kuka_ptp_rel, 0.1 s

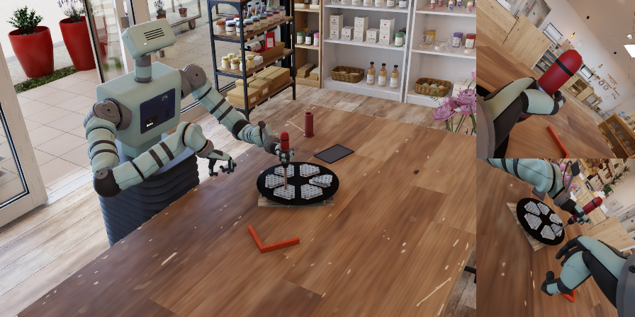R joints 64 53 -38 115 95 -88 42, 503 -100 169, 0 0 -100, 64 77 0, 18, tips 14 18 91, 14 60 92, 5 36 62. L joints 45 23 -22 95 30 -33 114, 655 30 203, 36 -93 -4, -93 -37 8, 0, tips 30 -53 86, 17 -30 59, 5 -29 58. Torso joints 187. Base. Camera 1436 -1172 1007, -55 68 -48, 80 59 -7

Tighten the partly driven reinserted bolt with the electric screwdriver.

R: GRIP(18.2)
L: PTP_REL {A1 0.64, A2 -0.69, A3 0.25, A4 -1.90, A5 -0.95, A6 0.92, A7 -0.42}
